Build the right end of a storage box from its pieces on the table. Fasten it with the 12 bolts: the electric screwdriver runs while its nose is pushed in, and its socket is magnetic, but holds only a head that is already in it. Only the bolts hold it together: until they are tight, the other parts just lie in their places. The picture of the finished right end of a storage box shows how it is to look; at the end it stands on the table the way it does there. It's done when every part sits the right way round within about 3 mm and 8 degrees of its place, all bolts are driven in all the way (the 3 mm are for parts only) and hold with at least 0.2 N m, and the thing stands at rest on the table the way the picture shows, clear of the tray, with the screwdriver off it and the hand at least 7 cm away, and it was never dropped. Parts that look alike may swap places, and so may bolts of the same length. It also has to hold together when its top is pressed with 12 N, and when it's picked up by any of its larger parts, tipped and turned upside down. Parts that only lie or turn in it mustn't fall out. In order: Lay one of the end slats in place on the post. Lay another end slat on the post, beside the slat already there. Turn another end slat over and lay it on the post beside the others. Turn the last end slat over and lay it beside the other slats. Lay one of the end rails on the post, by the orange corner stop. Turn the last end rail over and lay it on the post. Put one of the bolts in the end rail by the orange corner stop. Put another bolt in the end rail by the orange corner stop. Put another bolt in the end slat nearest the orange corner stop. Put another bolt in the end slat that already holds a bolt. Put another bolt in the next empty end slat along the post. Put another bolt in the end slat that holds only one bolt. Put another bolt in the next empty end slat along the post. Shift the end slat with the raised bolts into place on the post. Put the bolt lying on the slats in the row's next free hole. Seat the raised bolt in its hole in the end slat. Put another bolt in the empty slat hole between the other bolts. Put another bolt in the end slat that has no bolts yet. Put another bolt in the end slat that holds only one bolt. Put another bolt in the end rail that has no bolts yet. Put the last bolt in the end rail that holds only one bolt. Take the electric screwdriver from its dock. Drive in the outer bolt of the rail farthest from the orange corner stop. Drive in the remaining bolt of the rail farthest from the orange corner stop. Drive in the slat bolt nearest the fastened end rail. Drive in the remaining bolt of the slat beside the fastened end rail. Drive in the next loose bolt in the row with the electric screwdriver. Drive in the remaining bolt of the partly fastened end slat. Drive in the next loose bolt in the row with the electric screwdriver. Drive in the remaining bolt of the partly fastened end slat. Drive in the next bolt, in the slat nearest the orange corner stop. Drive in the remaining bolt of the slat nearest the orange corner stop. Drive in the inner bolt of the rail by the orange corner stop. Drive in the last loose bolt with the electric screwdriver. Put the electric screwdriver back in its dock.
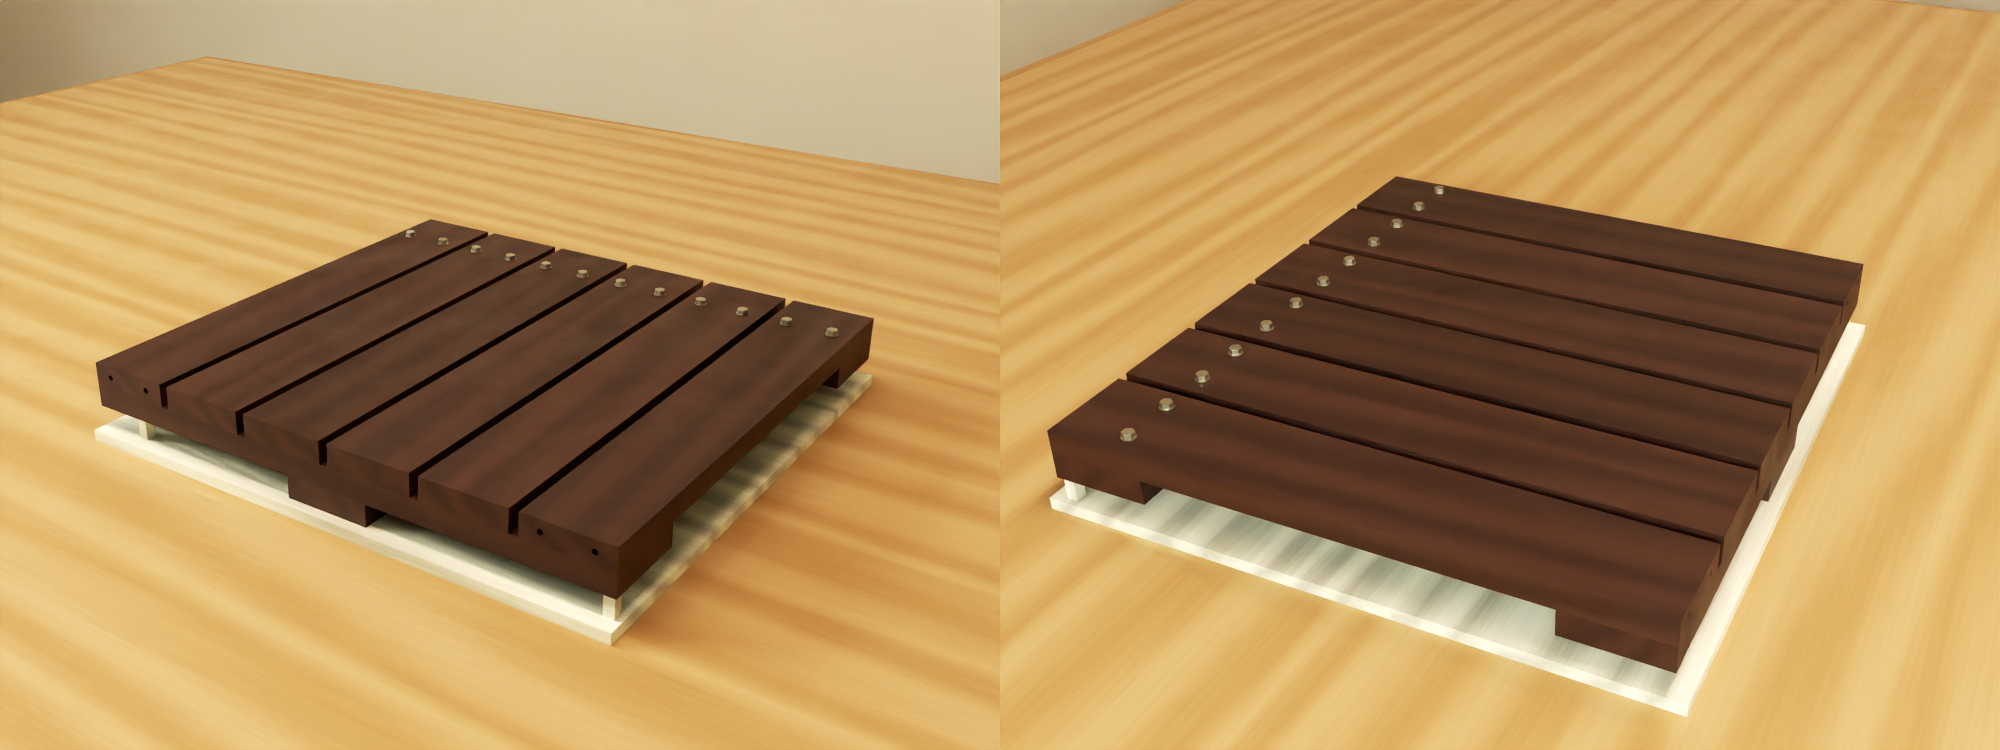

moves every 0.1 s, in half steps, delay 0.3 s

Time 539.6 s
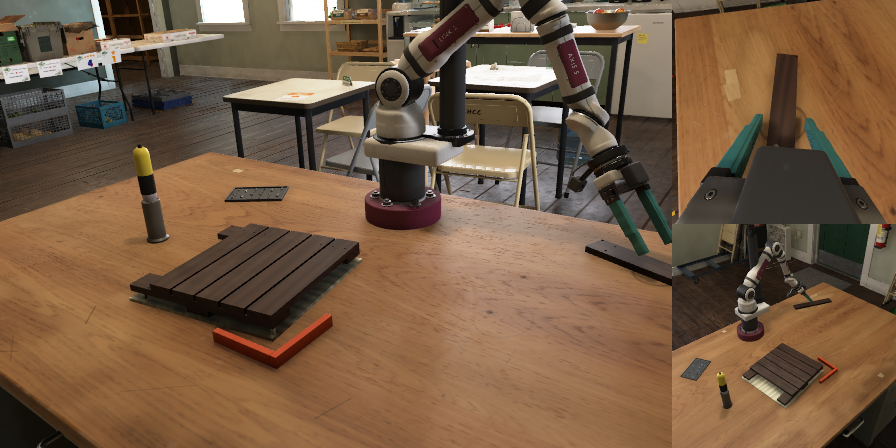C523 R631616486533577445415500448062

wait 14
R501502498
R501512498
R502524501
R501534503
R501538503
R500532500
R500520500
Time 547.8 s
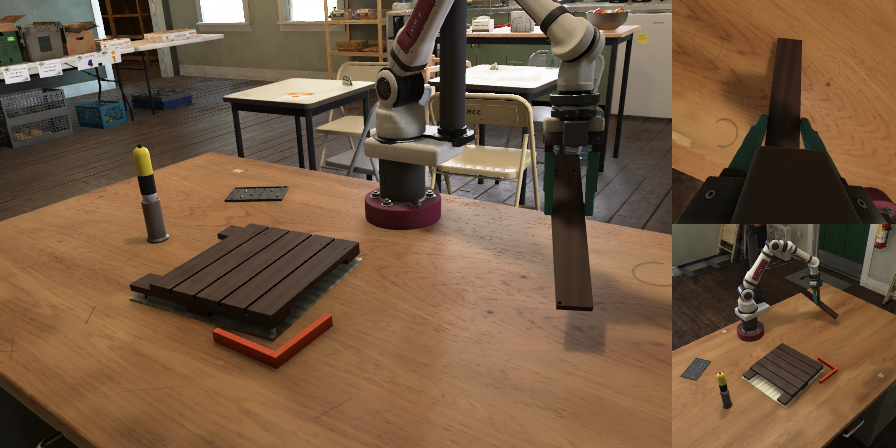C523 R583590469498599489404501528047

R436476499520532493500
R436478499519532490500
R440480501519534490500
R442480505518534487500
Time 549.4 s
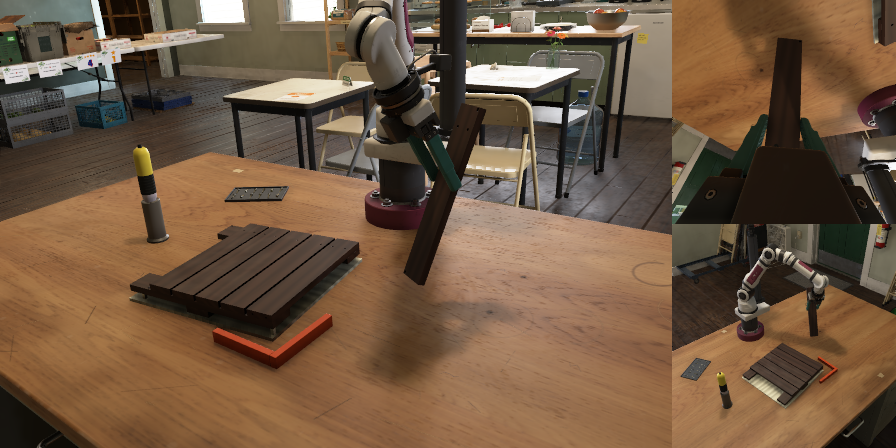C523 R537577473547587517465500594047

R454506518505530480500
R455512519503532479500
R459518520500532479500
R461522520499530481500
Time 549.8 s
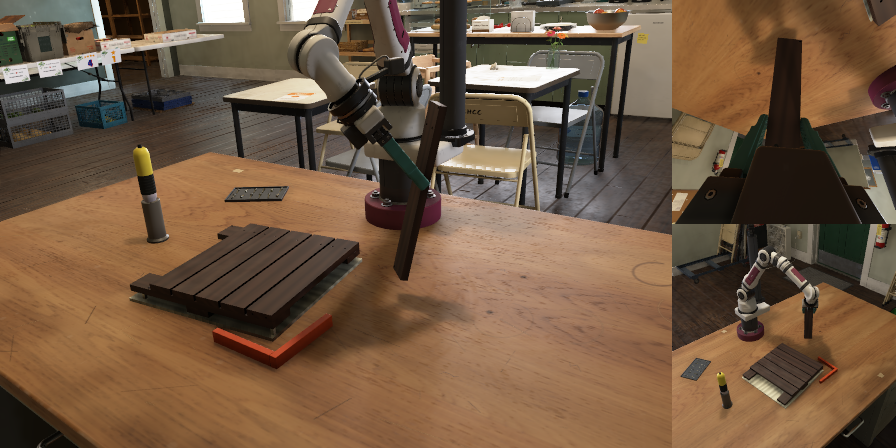C523 R527577477563577508487500599047

R465524517500524484500
R475524511501518487500
R487522507501510494500
R495518502
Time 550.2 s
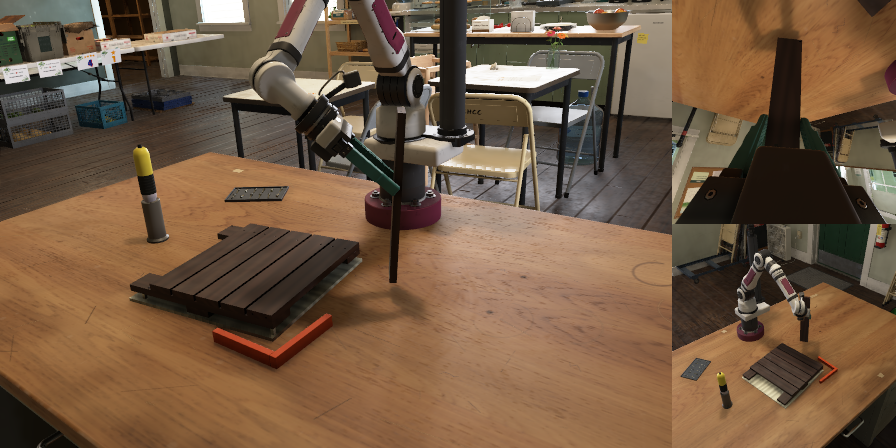C523 R518581481574567493509501600047

hold
R500502500
hold
hold
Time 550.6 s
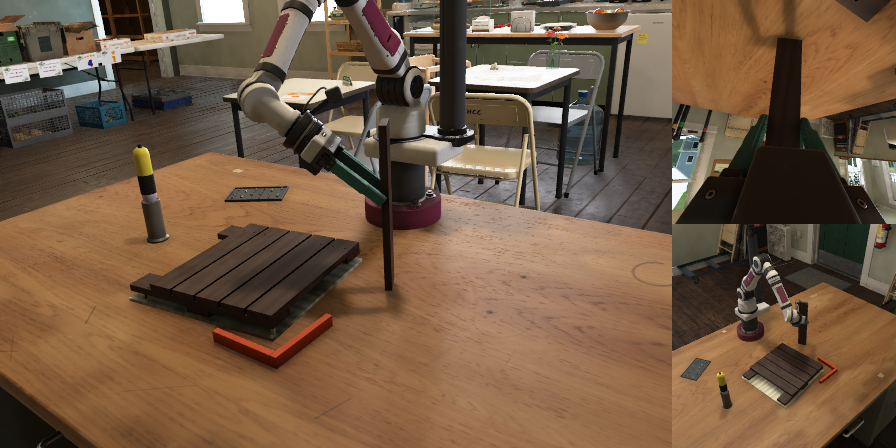C523 R516585482576564488516500599047

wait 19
R500500500
R500504500
R500508500
R500510500
R500508500
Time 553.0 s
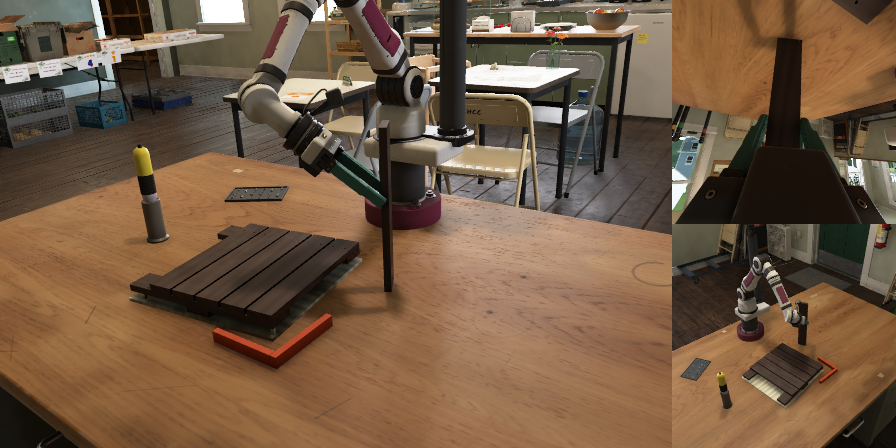C523 R516586482576564488515500599047

hold
hold
hold
hold
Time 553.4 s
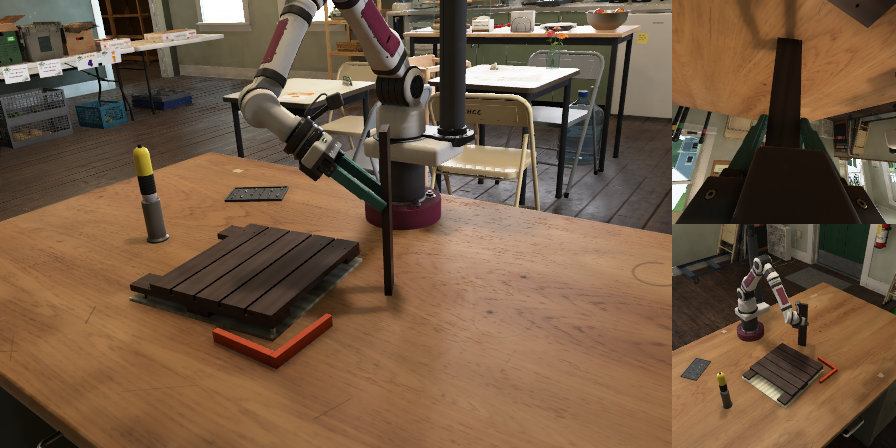C523 R516587482576564488515500599047

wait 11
R500500500500500500523
hold
hold
hold
hold
hold
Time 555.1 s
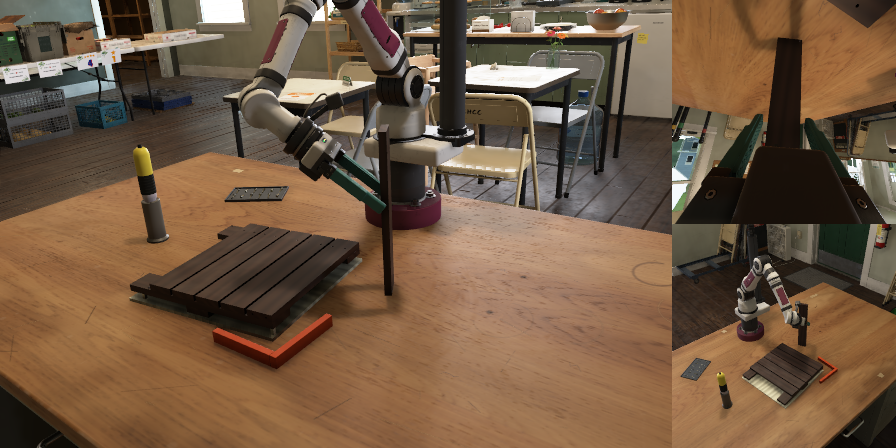C523 R516587482576564488515500599070

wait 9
R500500500499500502500
R501494498501500507500
R503486499502500517500
R503480499505500528500
R503476499507500536500
R503476499507500541500
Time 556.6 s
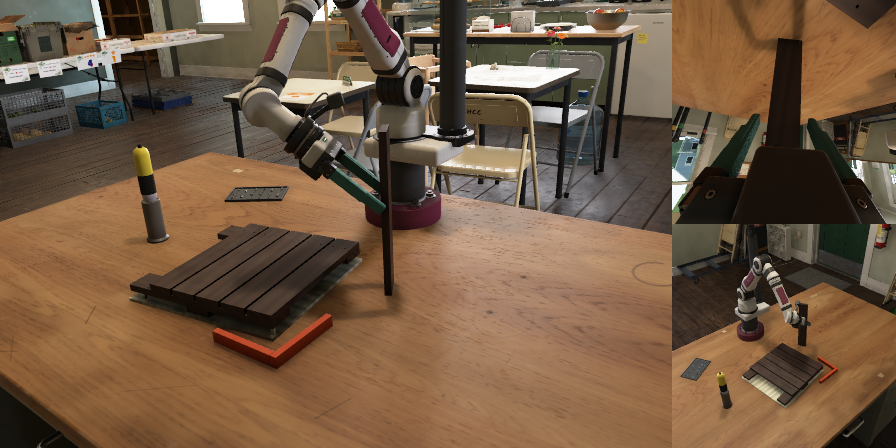C523 R516586482574566489515500599070

R503478499505500540500
R503480499505500540500
R503484499506500538500
R503486499508500539500
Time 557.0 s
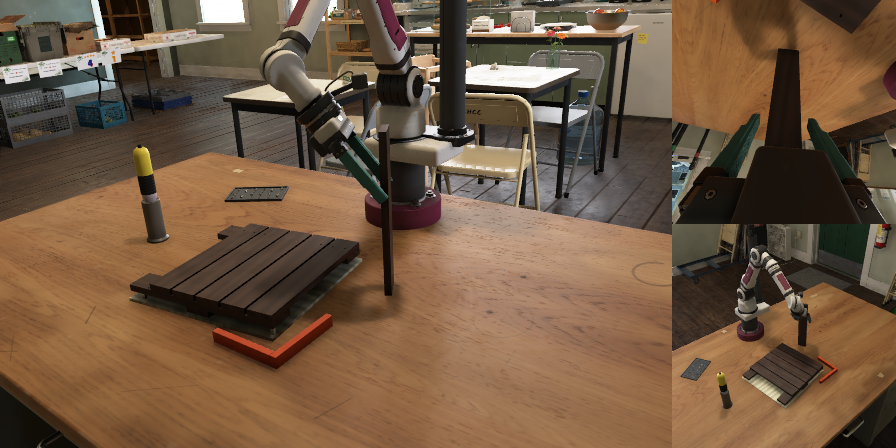C523 R517582482554584492516500599070

R504490497507500541500
R505492498505500540500
R504494500505500540500
R502496501506500538500
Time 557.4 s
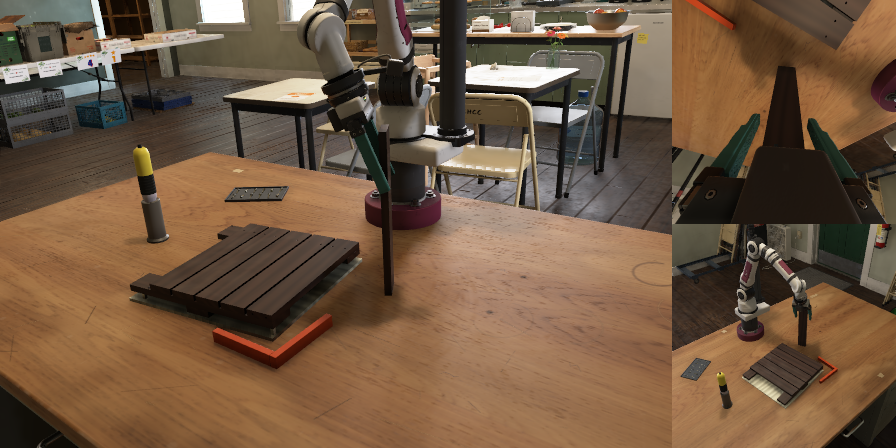C523 R517578482529596496516499599070

R503500499508500539500
R504502500507500541500
R504504500505500540500
R504508500505500540500
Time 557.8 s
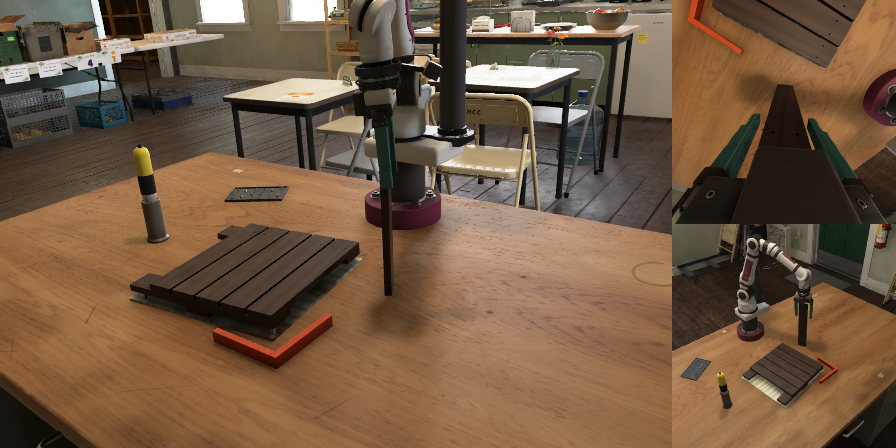C523 R518577482501600500516499599070

R504510500506500538500
R503512499506500538500
R502516501506500538500
R503520502507500541500
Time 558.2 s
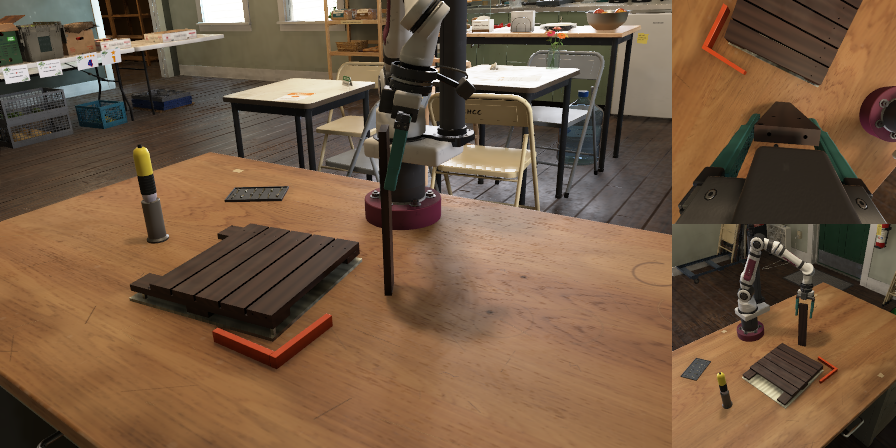C523 R519579482472596505516500599070

R504522500507500541500
R503526499505500540500
R503530499506498538500
R503532499506498538500
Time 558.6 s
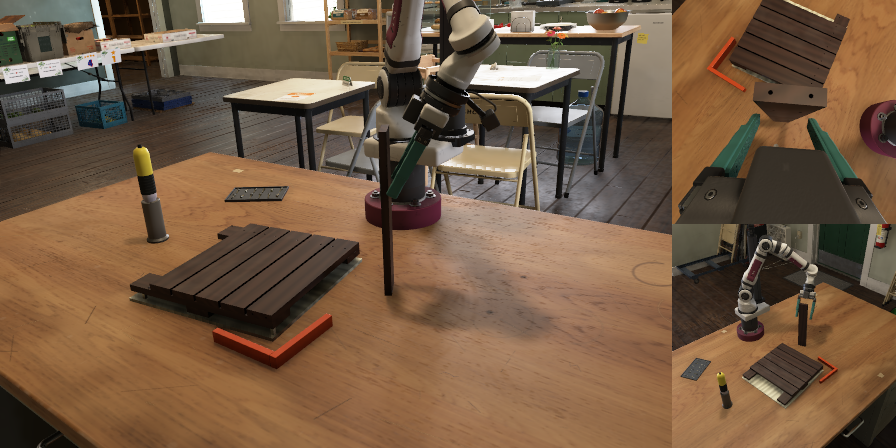C523 R520582482446584510516499599070

R503530499506500538500
R504524500505500540500
R504516500505500540500
R503510499505500540500
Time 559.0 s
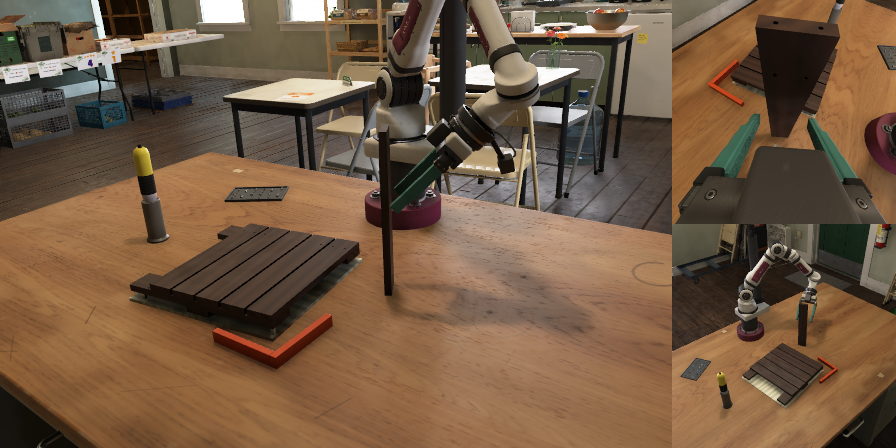C523 R520588482425565513516499599070

R503506499506500538500
R503504499506500538500
R503502499507498541500
R501502498507498541500
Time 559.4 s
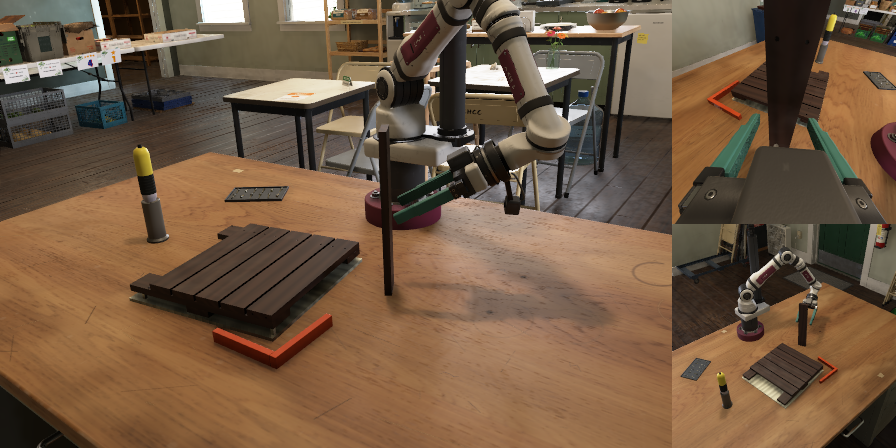C523 R521591482410541515517500599070

R503502499506500538500
R503502499504500530500
R503502499504500521500
hold
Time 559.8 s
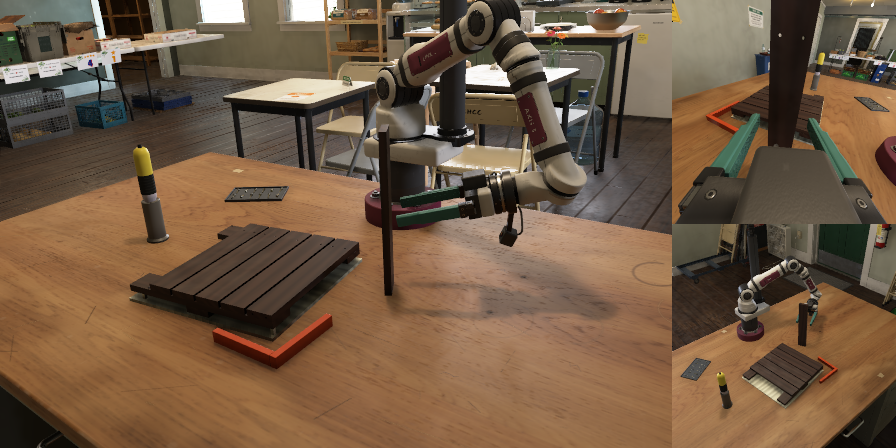C523 R522592482402513516516499599070

R500500500500500504500
hold
hold
hold
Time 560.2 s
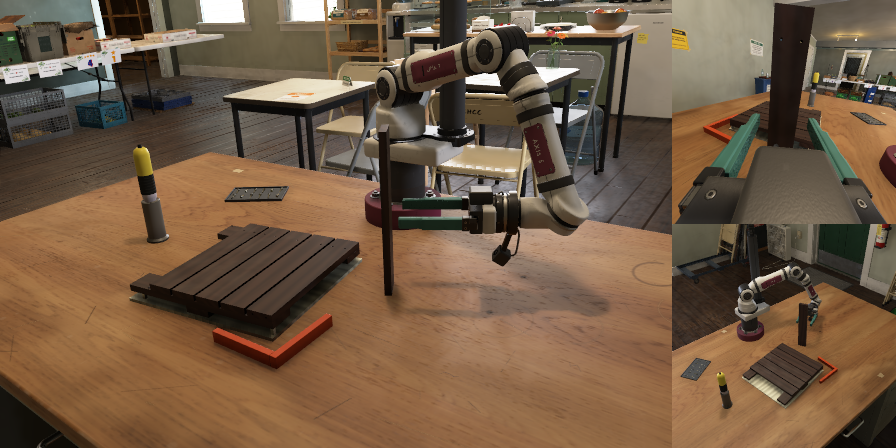C523 R522592482401501517517499599070

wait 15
R497500501
R490500501500498500500
R481500501500498500492
R474500501
R474500501
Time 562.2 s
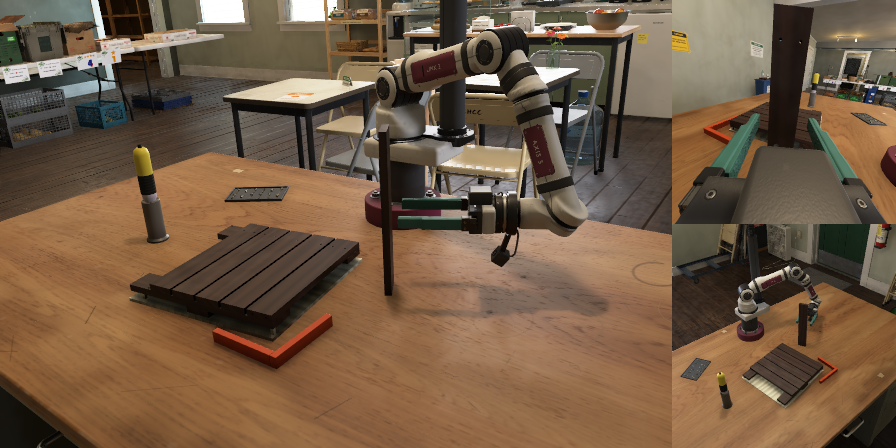C523 R521592482401500516516500599070

R480500503
R487502502
hold
R500500500
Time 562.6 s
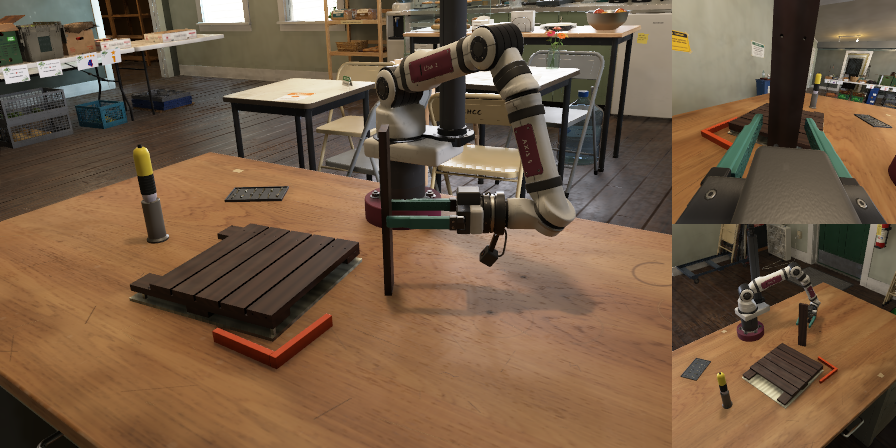C523 R516592482401500516516500599062

R500500500500500500460
R500500500500500500460
R500500500500500500460
R500500500500500500460
R500500500500500500490
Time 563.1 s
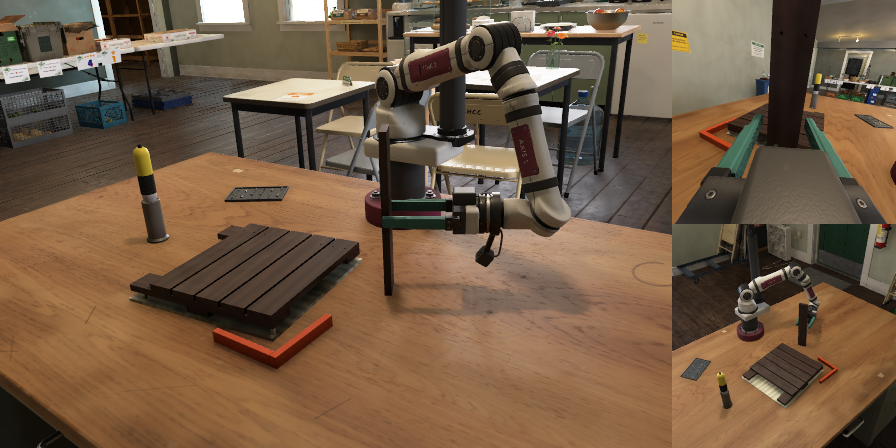C523 R516592482401500516516500599056

R500500500500500500490
R500500500500500500490
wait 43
R498492499499500497500
R496482500498502495500
R488476500498508487500
R482478499497512477500
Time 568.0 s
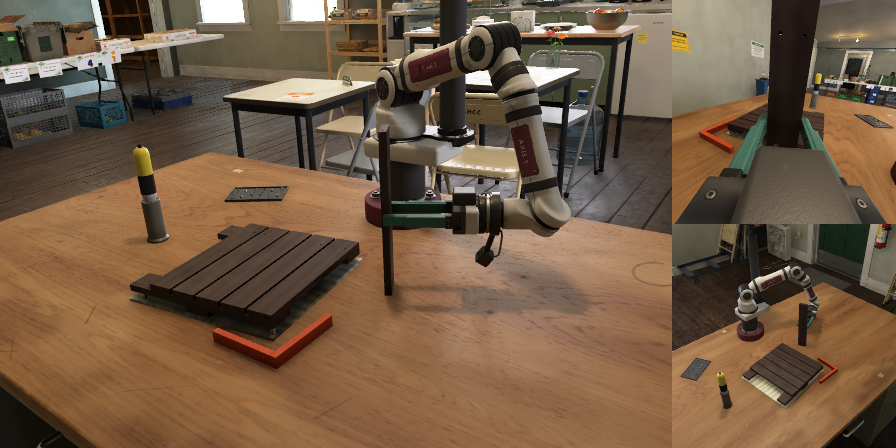C523 R516592482401501516516500599047

R476482498494516469500
R474484497493518467500
R470486497493520467500
R468488500493520468500
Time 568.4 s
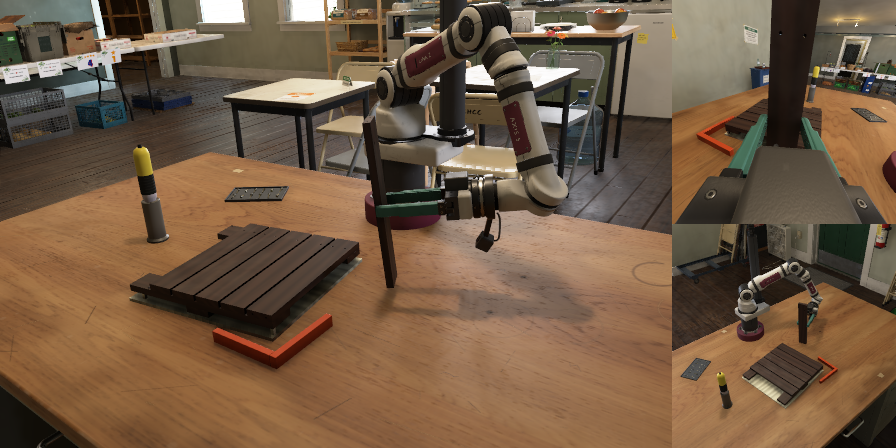C523 R512588482404516523523500597047

R465492501492522470500
R463496500491524472500
R462500499490526474500
R459504500489526475500
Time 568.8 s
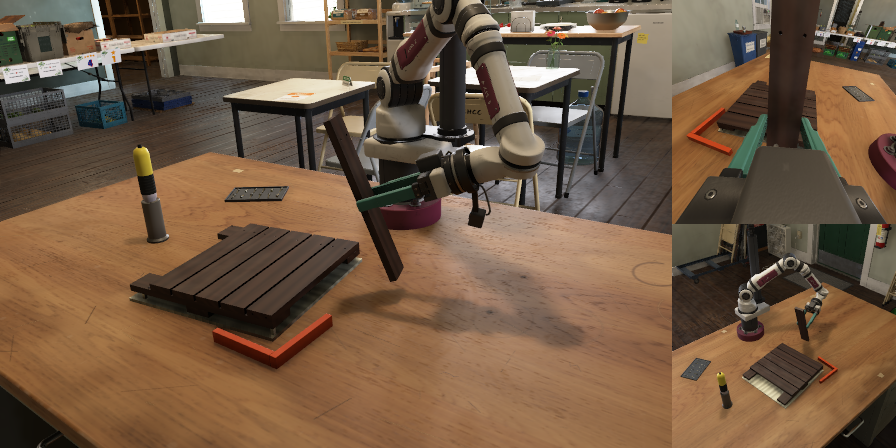C523 R506585482415539535537498593047

R459506500488526477500
R456506501488528477500
R453506501487528479500
R452510503487528479500
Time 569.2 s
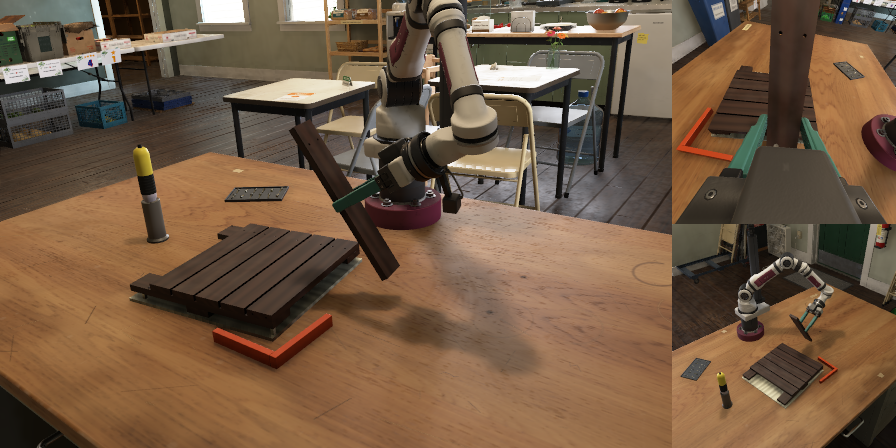C523 R497586482432557546554496584047

R454512504487528482500
R453514506486530483500
R450514507484530484500
R449516508484532484500
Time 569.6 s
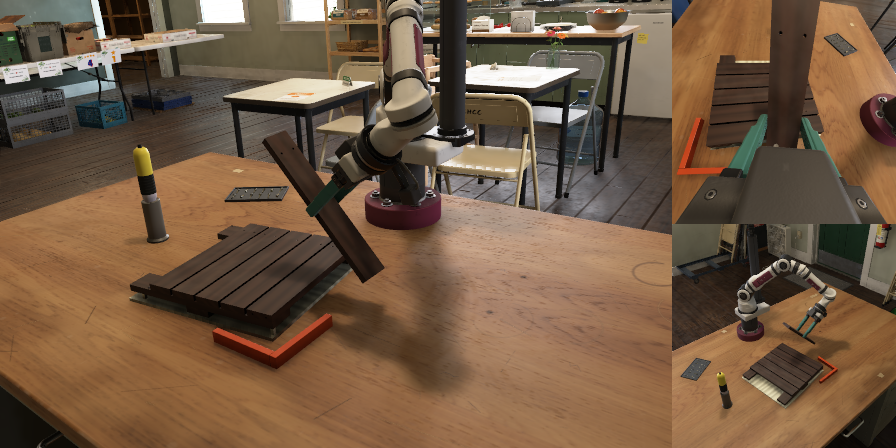C523 R488588482452571552570494572047

R450516511484532484500
R448516512484532487500
R447518514484532488500
R448520515484532488500
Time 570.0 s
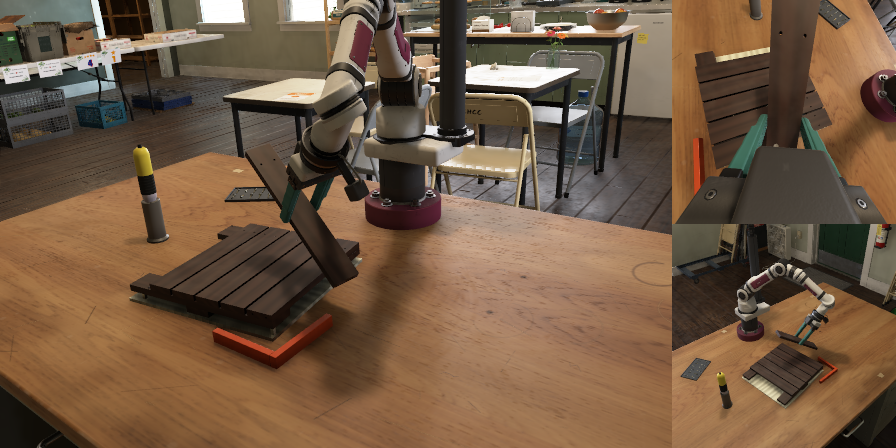C523 R477591484474581553583491554047

R448522519483532490500
R447520521482532492500
R446520523483532493500
R446520523483534493500
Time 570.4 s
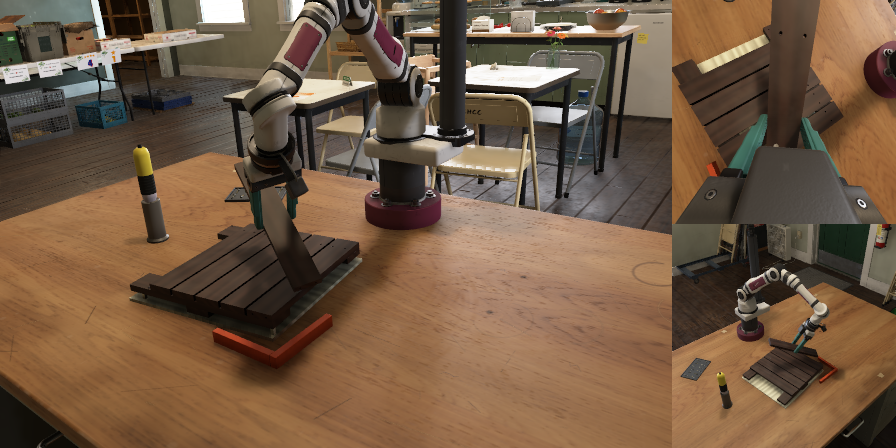C523 R467596487493588546593489535047

R445522524482534495500
R444522526481534496500
R443520528483534497500
R444518531483534497500
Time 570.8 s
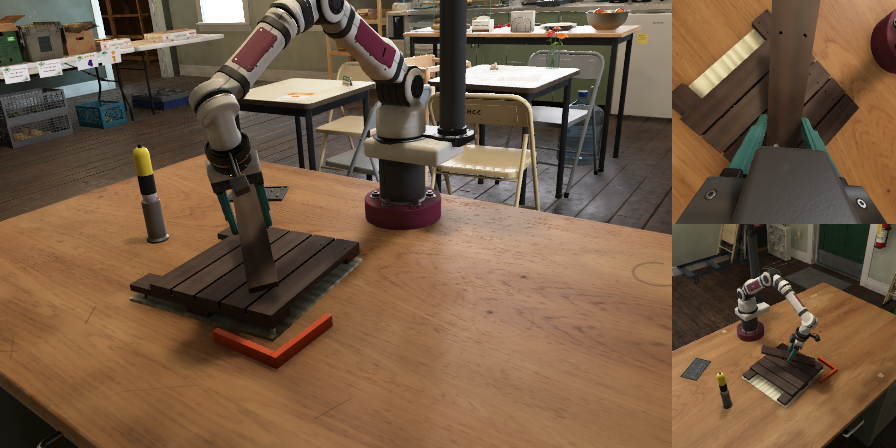C523 R455600492508593535598486513047

R445518533482534499500
R444520535481534501500
R443522537483534502500
R444524539483534502500
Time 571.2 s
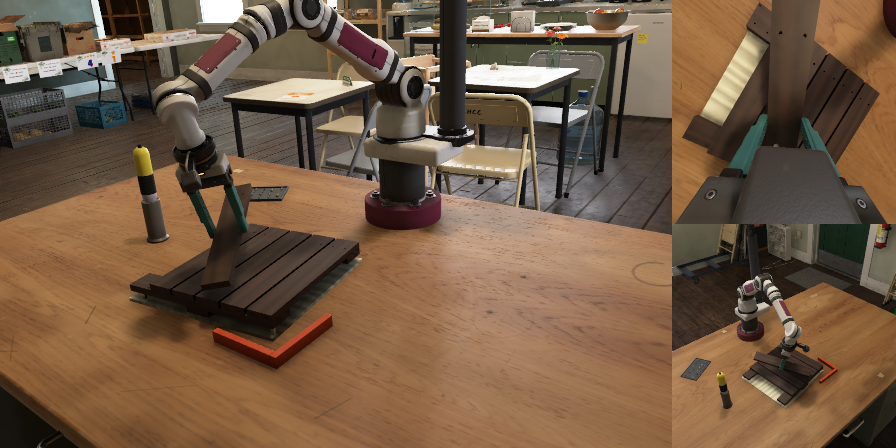C523 R444604498518597519598484490047

R445524540485534503500
R447526541485534503500
R453528538486530504500
R463526534488524505500
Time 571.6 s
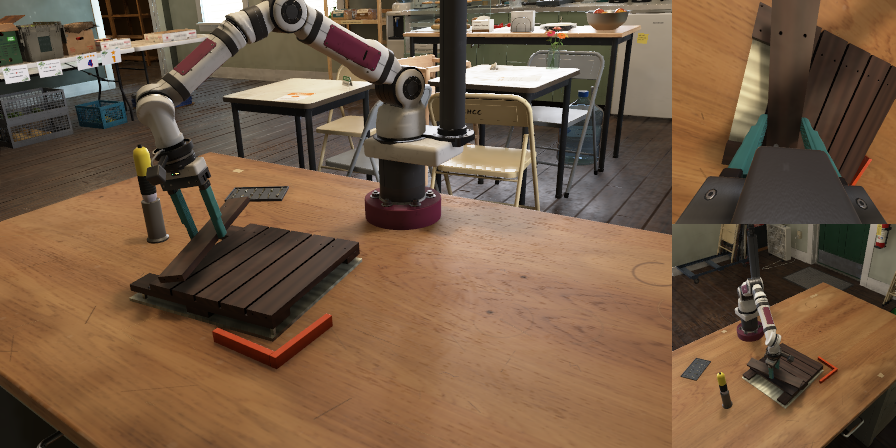C523 R432609506520598502593482468047

R476524523494516503500
R488520509497508501500
R497514501
hold
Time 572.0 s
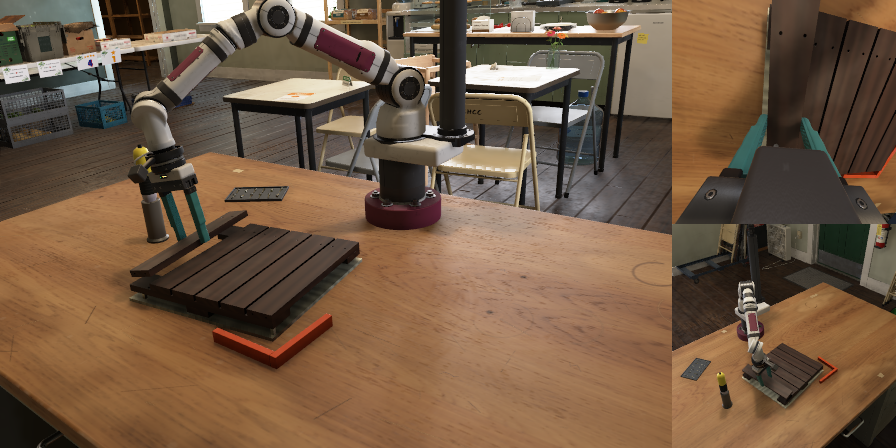C523 R424615513517598490586480453047

hold
hold
hold
hold
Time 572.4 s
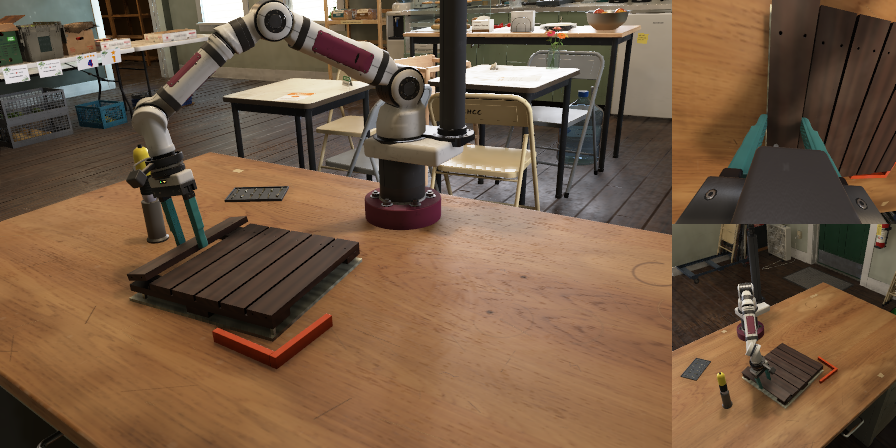C523 R424617513517598490586480453047

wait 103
R500502500
R500504500
R501504498
R501504498
R500506500
R500506500
hold
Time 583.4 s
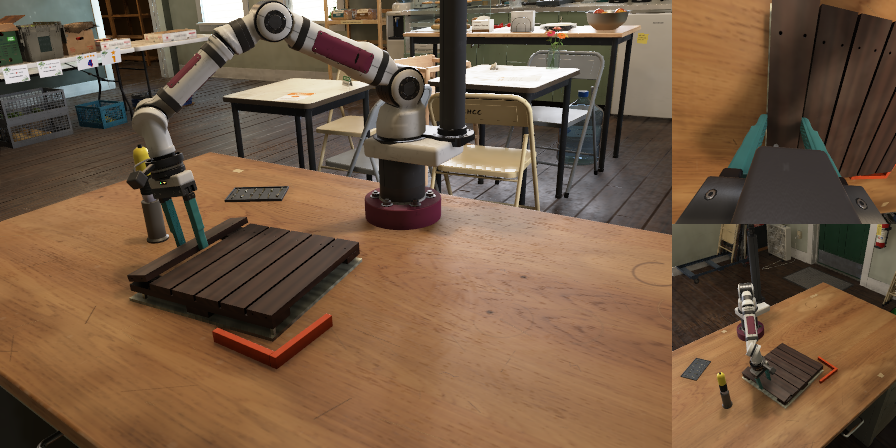C523 R424617513517598490586480453047

hold
hold
hold
hold
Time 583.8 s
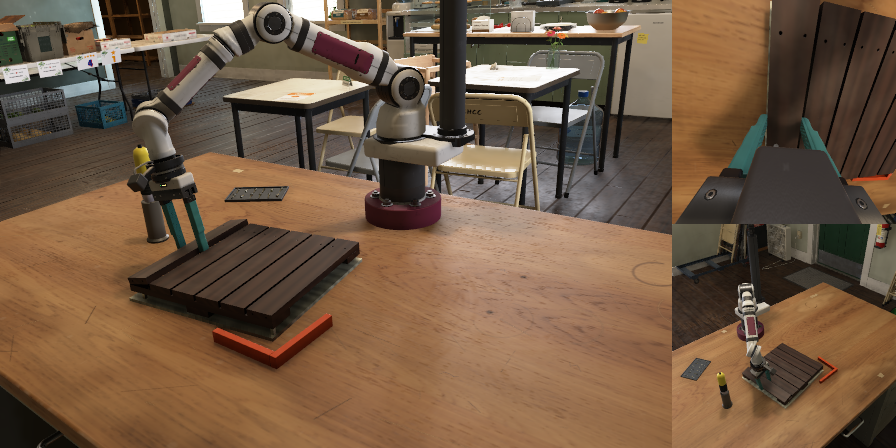C523 R424618513517598490586480453047

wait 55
R500498500
hold
R500500500
R500502500
hold
hold
hold
hold
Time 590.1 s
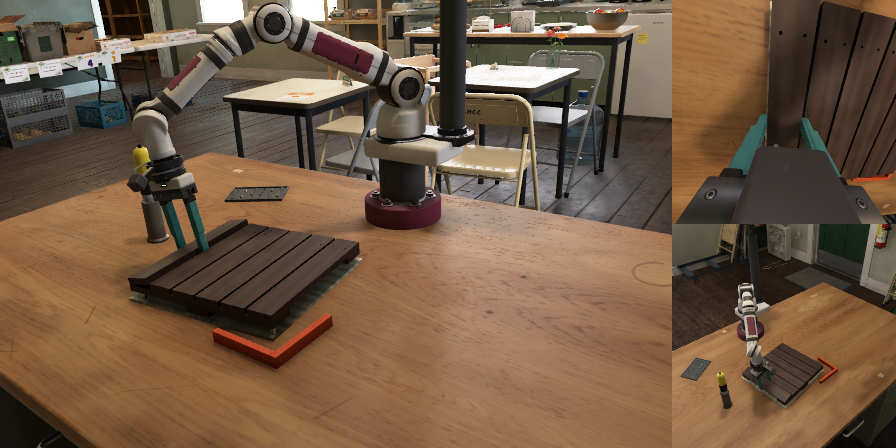C523 R424618513517598490586480453047

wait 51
R500500500502500501515
R500500500502500501511
hold
hold
hold
hold
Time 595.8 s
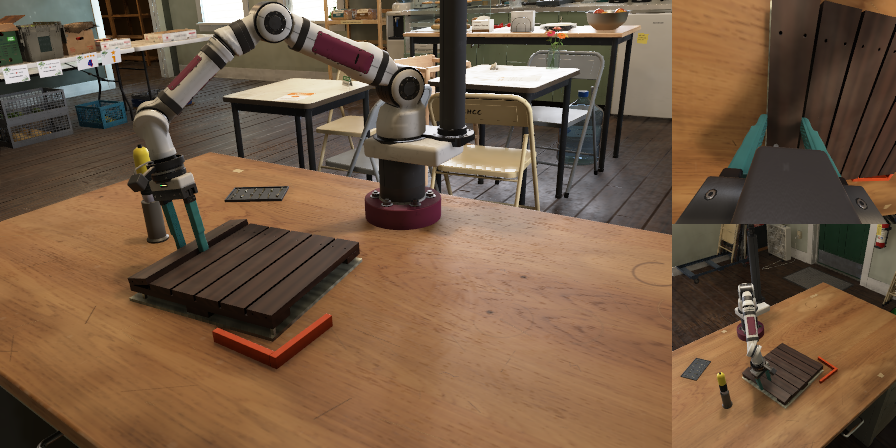C523 R424618513516598490586481453047

hold
hold
hold
hold
hold
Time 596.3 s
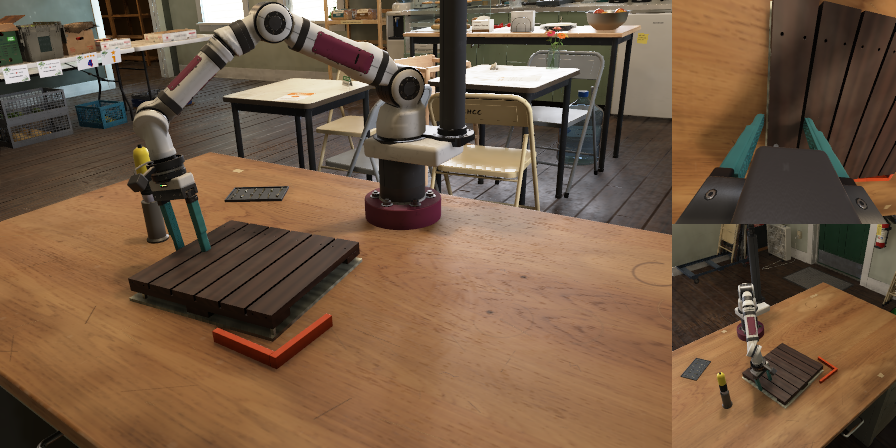C523 R424618513516598491586481453058

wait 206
R500498500
R500486500
R500472504497500501500
R503462527492496507500
R509462553487492511460
R516470578483490514460
R521482594483490514460
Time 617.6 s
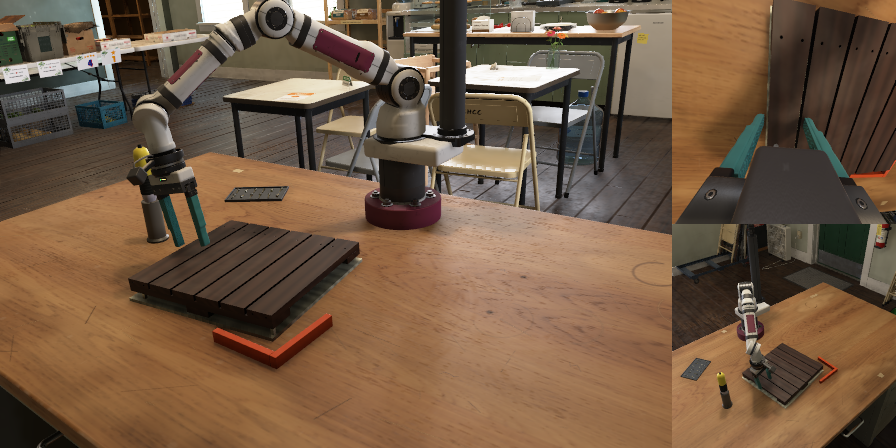C523 R424614515515598488587482454058

R525490603483490514500
R526496606482490511470
R526498606482490511500
R527498604482488511500
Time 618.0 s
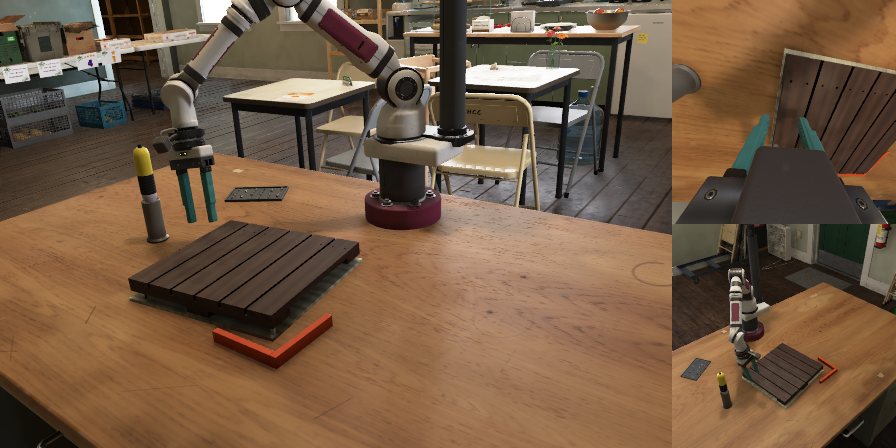C523 R428609533505597476591486462028

R527500604483488509500
R527506604483488509500
R525510603482488511500
R525512603482488511500
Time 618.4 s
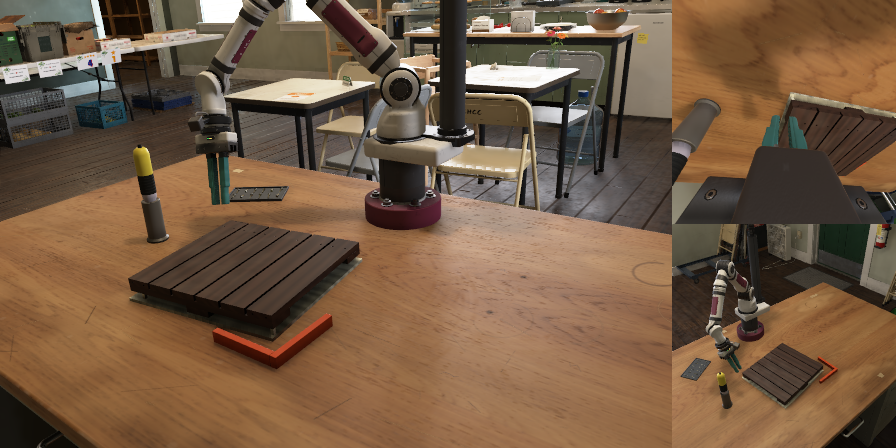C523 R433608554500593463595489471012

R525516603482488508500
R526520601482488508500
R529524601482488508500
R529524599480488507500
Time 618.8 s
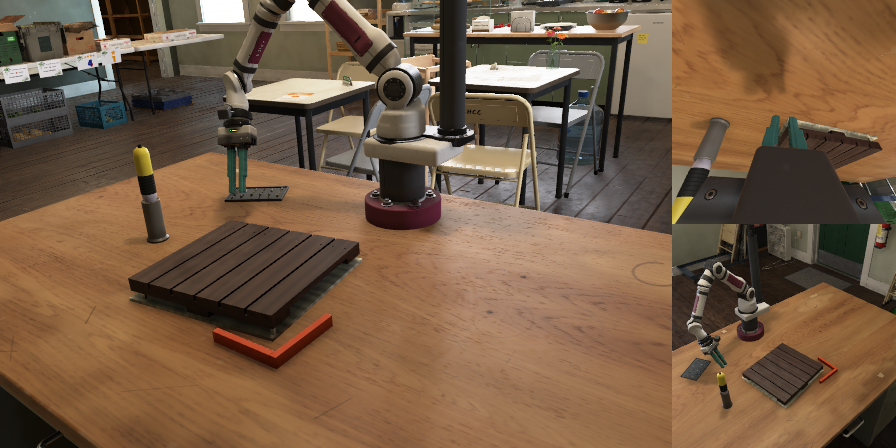C523 R438611575496587451598493480012

R530524597480486507500
R528524594480486507500
R525528583483488506500
R518532565485490506500
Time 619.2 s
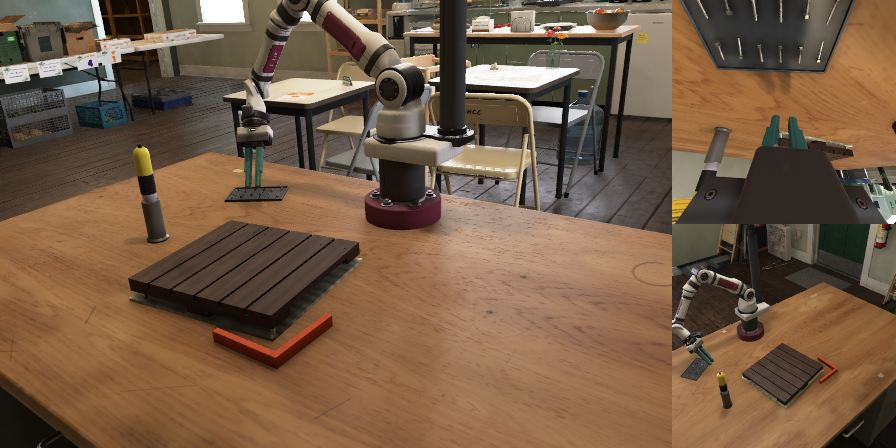C523 R444615595496578438599497489012

R511534538491494504500
R506532515
R503520504500498500500
R499508502
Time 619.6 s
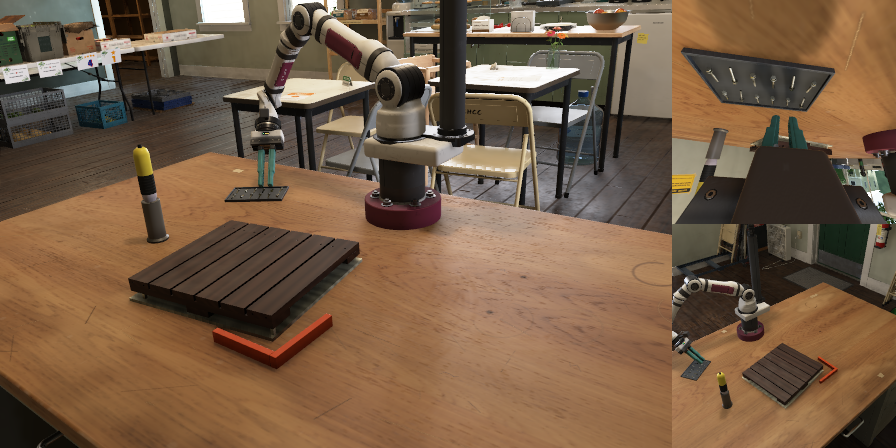C523 R447621608497571429600500496012

hold
hold
hold
hold
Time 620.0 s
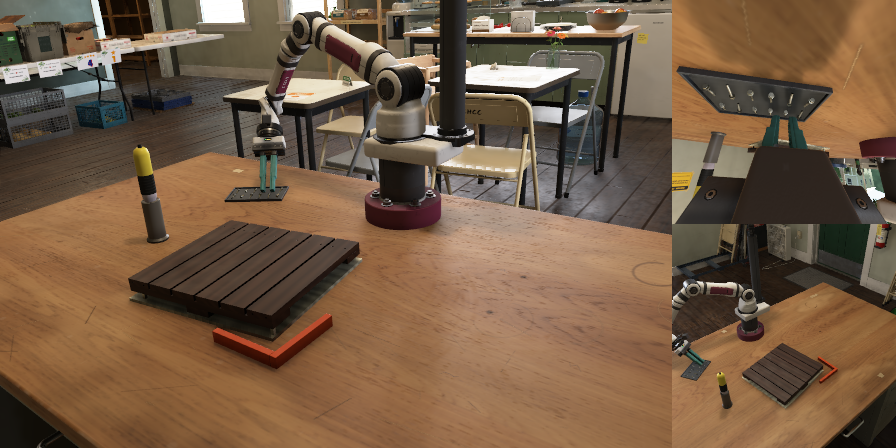C523 R448623609498571429600500497012

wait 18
R502500501500502500500
R502502501498504499500
R502506501498506499500
R502510501
R502510501
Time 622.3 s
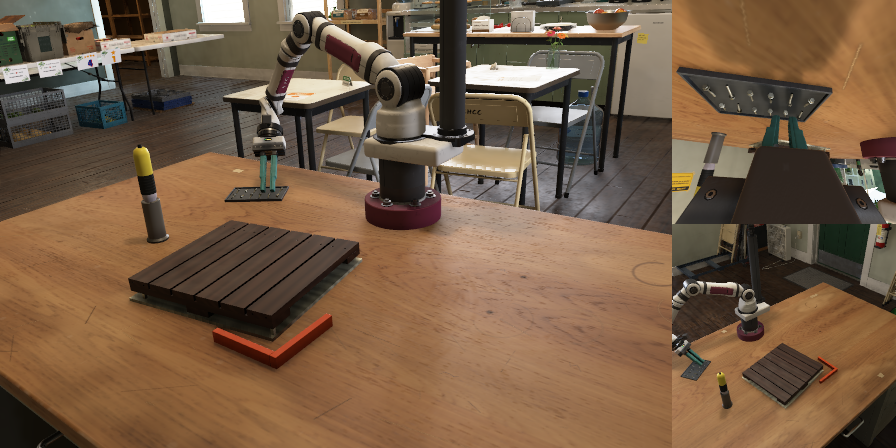C523 R448623609497570429600500496012

R502508501
R500506500
hold
R500502500
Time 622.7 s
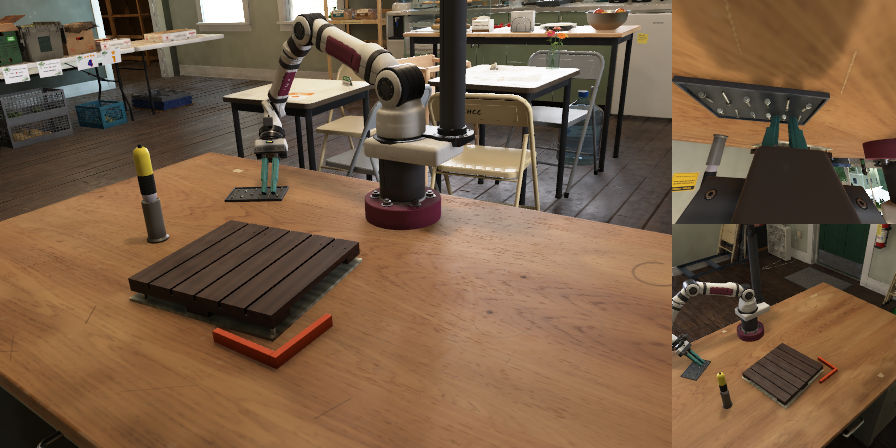C523 R448625609496570429600499494012

R500502500500500500488
hold
hold
hold
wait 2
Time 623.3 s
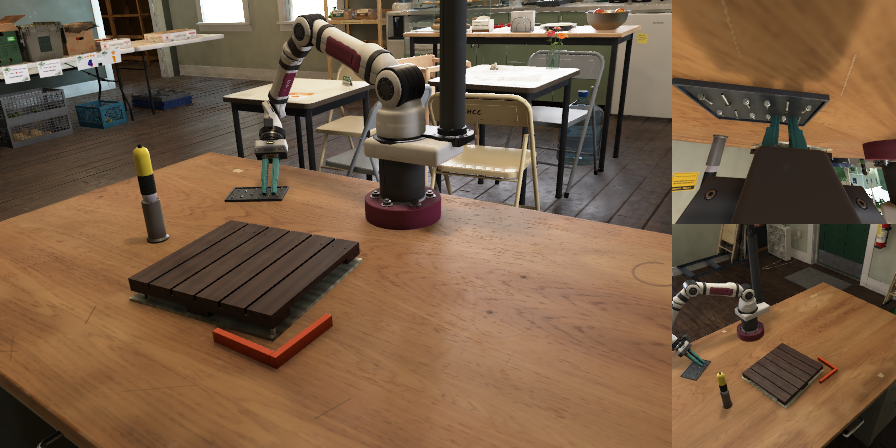C523 R448625609496570428600500494006

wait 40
R500496500503500499500
R500484500
R503470490507502499500
R511462467517504498500
R522462444527506497500
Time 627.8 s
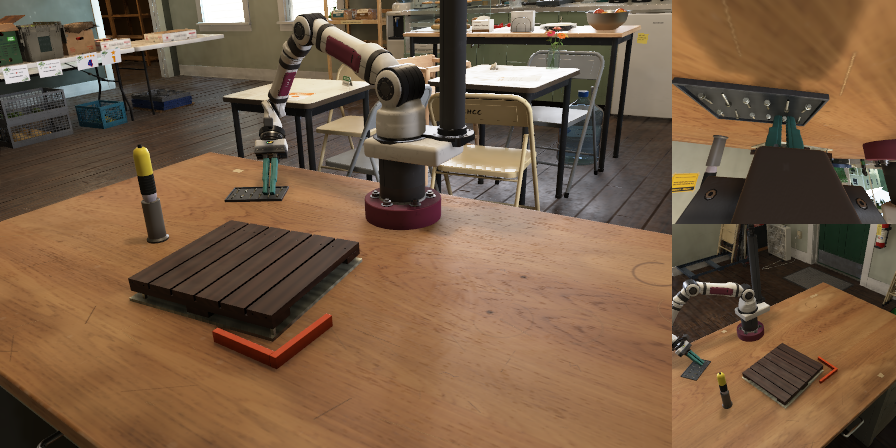C523 R448624609496571429600499494006

R531464424532508495500
R537468413532510495500
R539470410532508495500
R539474410533508493500
